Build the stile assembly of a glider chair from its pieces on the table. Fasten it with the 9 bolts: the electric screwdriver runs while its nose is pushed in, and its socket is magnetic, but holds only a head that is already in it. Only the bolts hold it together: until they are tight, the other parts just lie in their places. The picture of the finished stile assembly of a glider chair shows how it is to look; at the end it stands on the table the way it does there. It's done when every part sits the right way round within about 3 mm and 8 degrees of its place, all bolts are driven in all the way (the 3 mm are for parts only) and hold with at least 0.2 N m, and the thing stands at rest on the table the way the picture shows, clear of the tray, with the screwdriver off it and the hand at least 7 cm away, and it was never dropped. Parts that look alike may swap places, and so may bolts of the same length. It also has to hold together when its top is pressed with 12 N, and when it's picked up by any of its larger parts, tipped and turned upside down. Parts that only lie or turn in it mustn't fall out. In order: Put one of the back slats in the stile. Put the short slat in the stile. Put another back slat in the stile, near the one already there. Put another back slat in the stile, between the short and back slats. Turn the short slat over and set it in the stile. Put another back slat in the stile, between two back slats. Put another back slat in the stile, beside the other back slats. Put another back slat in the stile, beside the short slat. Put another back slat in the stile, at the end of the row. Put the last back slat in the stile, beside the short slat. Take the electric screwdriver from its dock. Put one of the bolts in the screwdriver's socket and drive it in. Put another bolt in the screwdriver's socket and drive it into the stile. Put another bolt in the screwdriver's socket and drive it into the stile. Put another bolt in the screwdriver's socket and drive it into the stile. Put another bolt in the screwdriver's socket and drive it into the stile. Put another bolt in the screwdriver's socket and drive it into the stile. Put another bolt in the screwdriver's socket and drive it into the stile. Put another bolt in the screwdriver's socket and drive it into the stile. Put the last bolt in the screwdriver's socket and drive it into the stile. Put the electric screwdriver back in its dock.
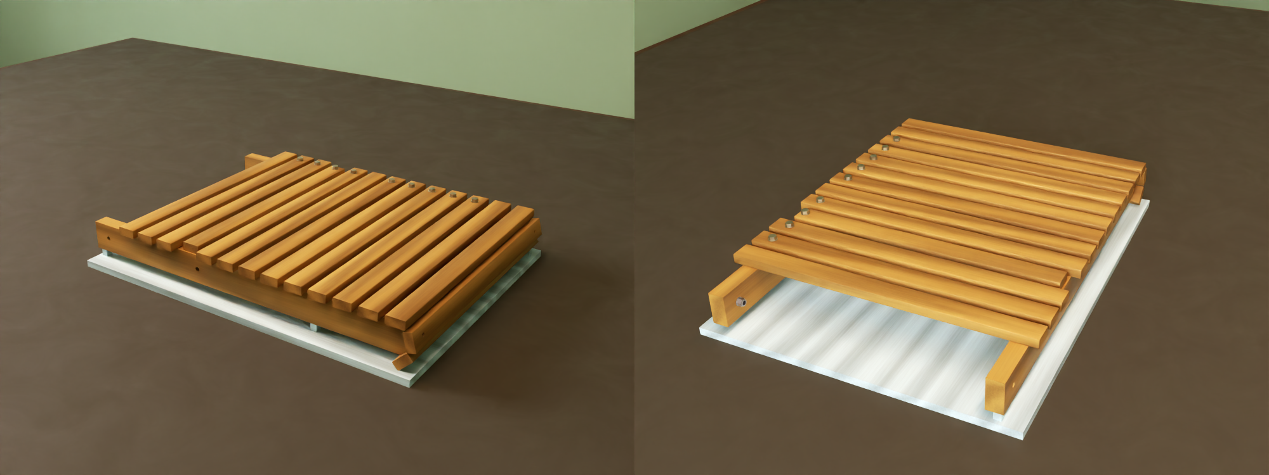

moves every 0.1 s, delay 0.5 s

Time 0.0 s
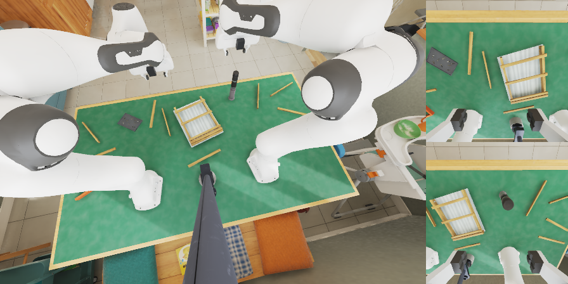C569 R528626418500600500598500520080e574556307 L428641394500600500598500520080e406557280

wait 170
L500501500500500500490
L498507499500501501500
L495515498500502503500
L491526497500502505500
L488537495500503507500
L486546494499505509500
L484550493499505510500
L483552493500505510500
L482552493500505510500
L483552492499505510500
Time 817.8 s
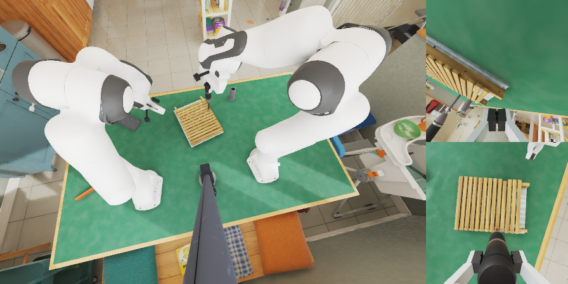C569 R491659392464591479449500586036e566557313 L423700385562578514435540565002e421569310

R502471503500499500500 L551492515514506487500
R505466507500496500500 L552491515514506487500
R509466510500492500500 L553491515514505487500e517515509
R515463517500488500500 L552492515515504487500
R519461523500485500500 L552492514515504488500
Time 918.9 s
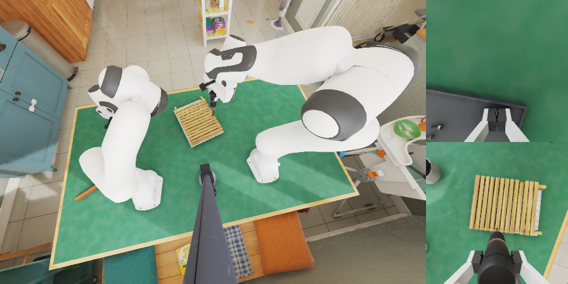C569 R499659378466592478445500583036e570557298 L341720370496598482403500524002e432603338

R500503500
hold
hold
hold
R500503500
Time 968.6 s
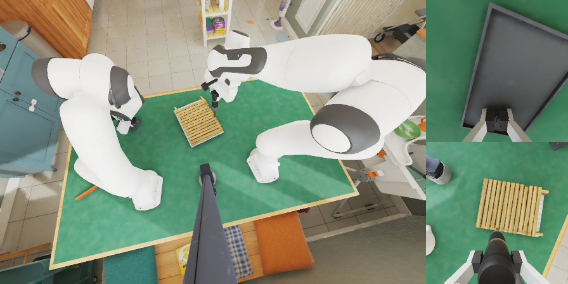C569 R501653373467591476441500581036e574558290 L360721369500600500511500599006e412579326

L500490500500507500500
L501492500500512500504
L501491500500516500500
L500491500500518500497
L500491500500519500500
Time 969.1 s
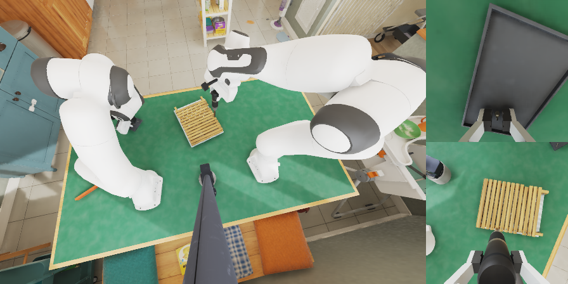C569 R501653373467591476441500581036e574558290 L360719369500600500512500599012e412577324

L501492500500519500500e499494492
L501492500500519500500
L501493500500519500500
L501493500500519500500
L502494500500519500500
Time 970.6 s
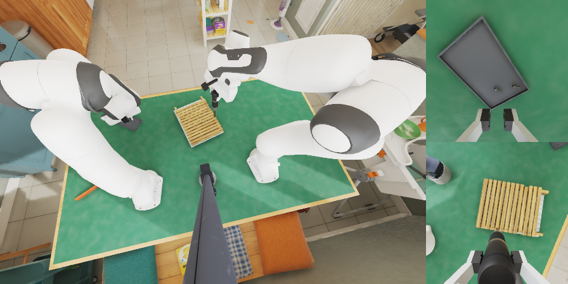C569 R501653373467591476441500581036e574558290 L361707369500600500590500544013e404568312

L500499500500519500504
L501499500500519500500
L501499500500519500500
L501499500500519500497
L501500500500519500500
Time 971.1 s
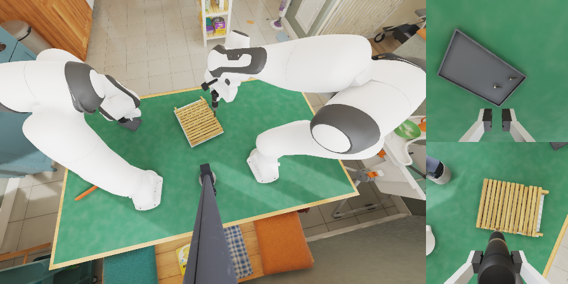C569 R501653373467591476441500581036e574558290 L362706369500600500600500509013e402566310

L501501500500519500500
L501501499500519500500e500501501
L501502500500519500500
L501502500500518500500
L500503500500518500500
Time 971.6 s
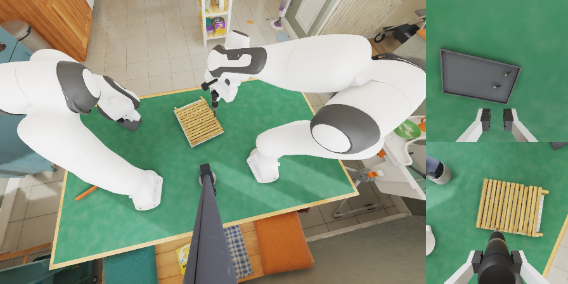C569 R501653373467591476441500581036e574558290 L362705369500600500596500472014e400566308

L501503500500519500500
L501504500500519500500
L501504500500519500500
L501504499500519500500
L501504500500519500500
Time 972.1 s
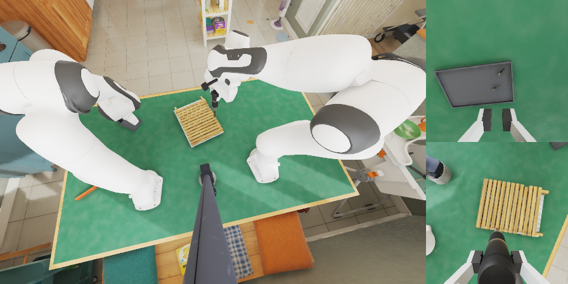C569 R501653373467591476441500581036e574558290 L363706368500600500580500440014e399566309

L501505500500519500500
L501506500500519500500
L501506500500519500500
L501507500500519499500
L501507500500519499500
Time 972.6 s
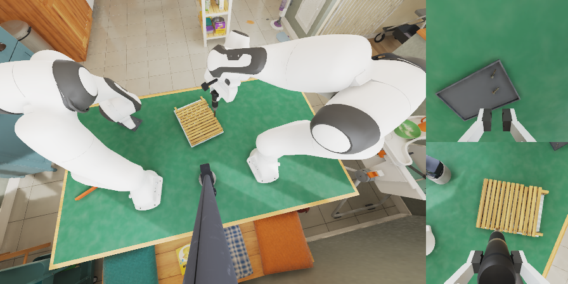C569 R501653373467591476441500581036e574558290 L363708368499600500554500416014e397567310

L500507500500518500500
L500507500500517500500
L500506499500515500500
L501504500500512500500
L501503500500508500500e501502503
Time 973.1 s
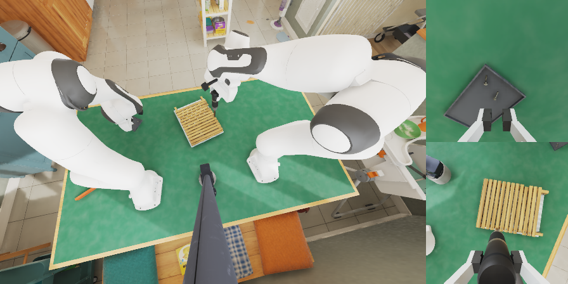C569 R501653373467591476441500581036e574558290 L363712368500600500520500402014e394568313

L500502500500505500500
hold
hold
hold
hold
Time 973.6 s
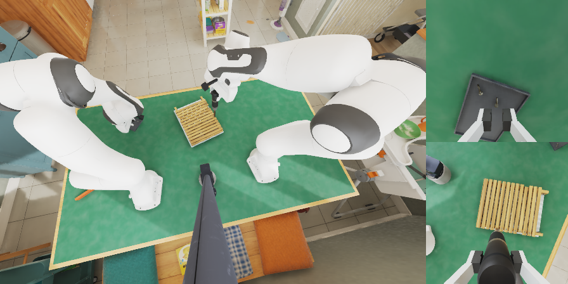C569 R501653373467591476441500581036e574558290 L364715368500600500491500400014e393570315

hold
hold
hold
hold
hold
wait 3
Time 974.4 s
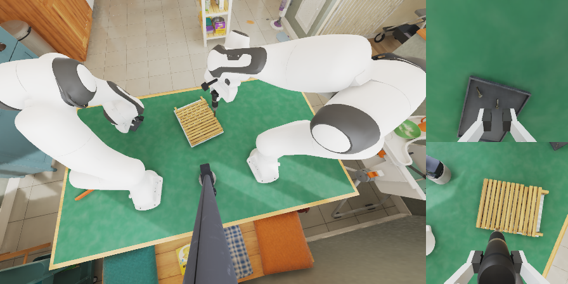C569 R501653373467591476441500581036e574558290 L364715368500600500489500401014e393570315

hold
hold
hold
hold
hold
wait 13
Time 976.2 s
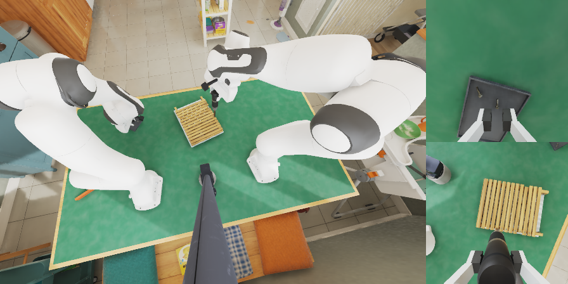C569 R501653373467591476441500581036e574558290 L364715368500600500489500401014e393570315

hold
hold
hold
hold
hold
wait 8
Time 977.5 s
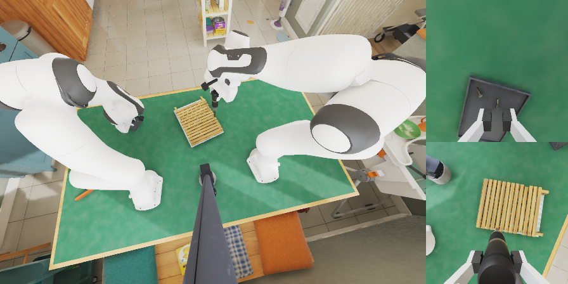C569 R501653373467591476441500581036e574558290 L364715368500600500489500401014e393570315

hold
L500502500500500500497
L500507500500500500509
L500511500
L500510499500501500497
L500507499500501500497
L500505500
L500504500
L500503500
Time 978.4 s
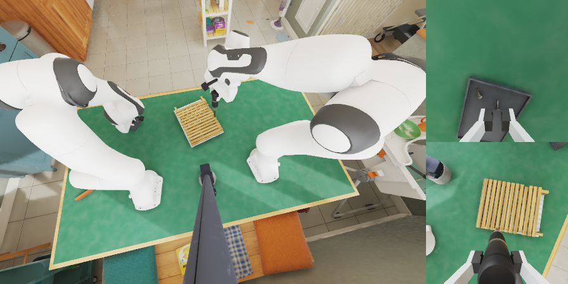C569 R501653373467591476441500581036e574558290 L364717368500600499489499401011e392572318

hold
hold
L500500500
hold
hold
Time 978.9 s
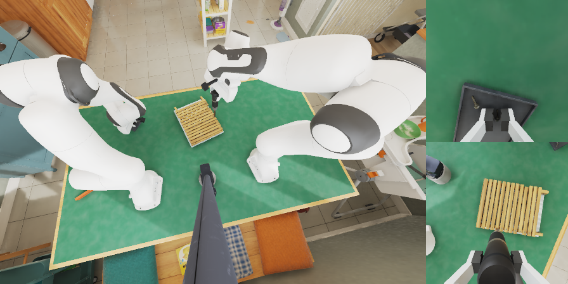C569 R501653373467591476441500581036e574558290 L364720368500600499488499401009e391573320

L500500500500500500497
hold
hold
L500500500500500500497
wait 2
L500500500500500500509
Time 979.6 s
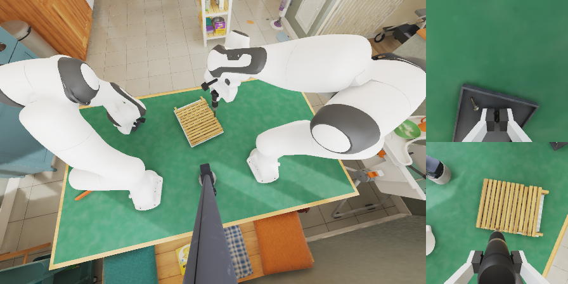C569 R501653373467591476441500581036e574558290 L364721368500600499488499401003e391573320

hold
hold
hold
hold
L500500500500500500509
hold
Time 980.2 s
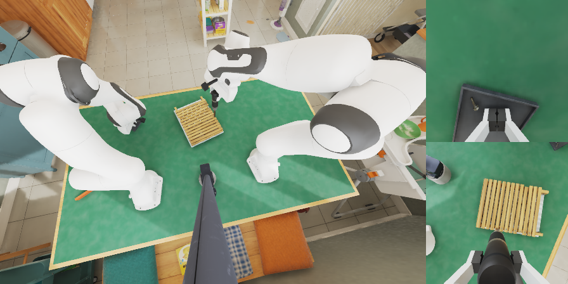C569 R501653373467591476441500581036e574558290 L364721368500600499488499401002e391573320

hold
hold
hold
hold
hold
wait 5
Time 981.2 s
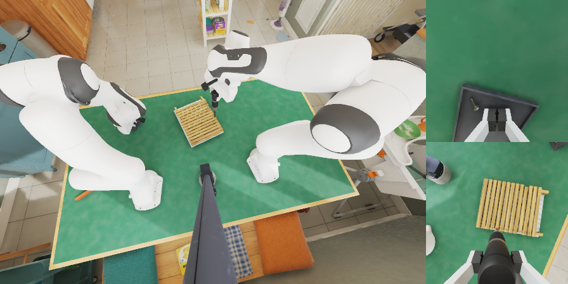C569 R501653373467591476441500581036e574558290 L364721368500600499488499401002e391573320

hold
hold
hold
hold
hold
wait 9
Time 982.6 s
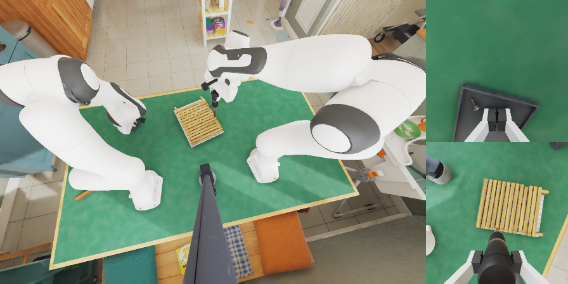C569 R501653373467591476441500581036e574558290 L364721368500600499488499401002e391573320

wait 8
R500501500
R501505500
R501507501
R501506501
R500504501
R500502500
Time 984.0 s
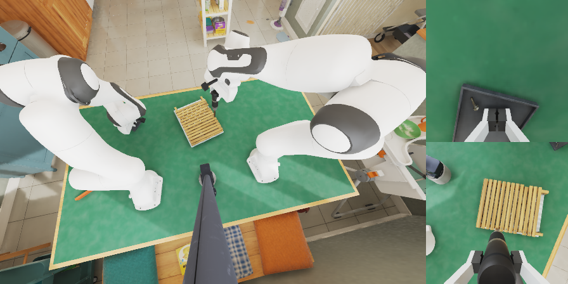C569 R501653373467591476441500581036e574558291 L364721368500600499488499401002e391573320

R500501500
R500502500
R500502500
R501502500
R501503500
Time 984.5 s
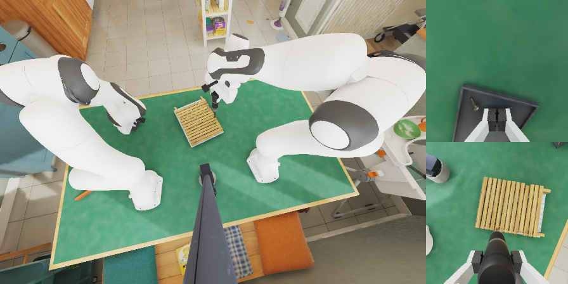C569 R501656373467591476441500581036e574558293 L364721368500600499488499401002e391573320

hold
hold
hold
hold
hold
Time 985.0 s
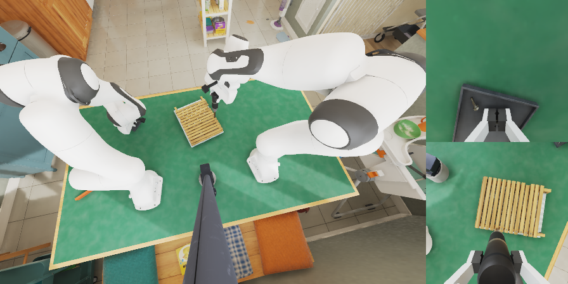C569 R501657373467591476441500581036e574558293 L364721368500600499488499401002e391573320

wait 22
R500499500
R500497500
R500497499
hold
hold
R500500500
R500501500
R500502500
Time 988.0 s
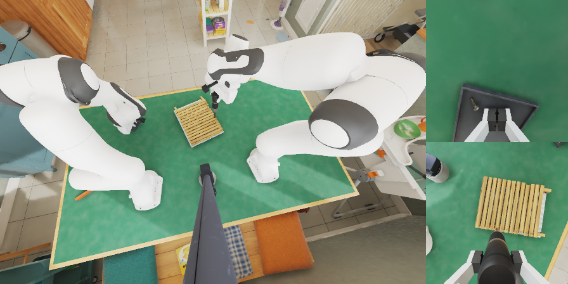C569 R501657373467591476441500581036e574558293 L364721368500600499488499401002e391573320

R500501501
R500501500
hold
R501500500
hold
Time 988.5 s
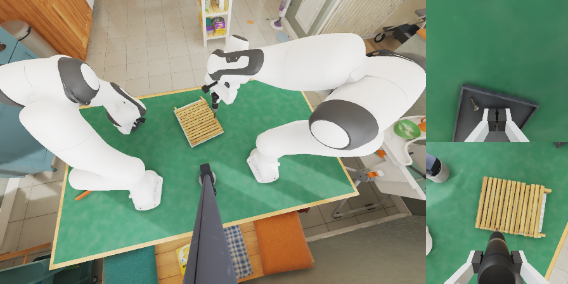C569 R501657373467591476441500581036e574558293 L364721368500600499488499401002e391573320

hold
hold
hold
hold
hold
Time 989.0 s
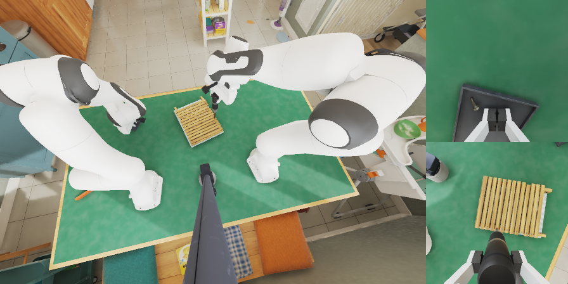C569 R501658373467591476441500581036e574558293 L364721368500600499488499401002e391573320

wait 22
R500500501
R500501501
R501501500500500499500
hold
hold
hold
hold
hold
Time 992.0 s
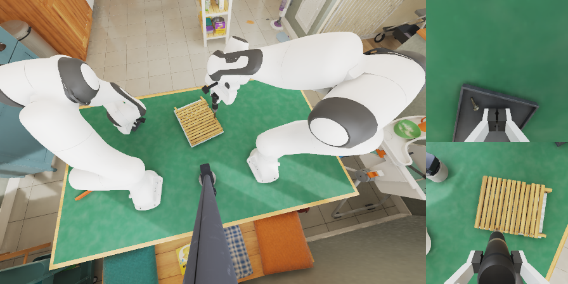C569 R501659373467591476441500581036e573558294 L364721368500600499488499401002e391573320

hold
hold
hold
hold
hold
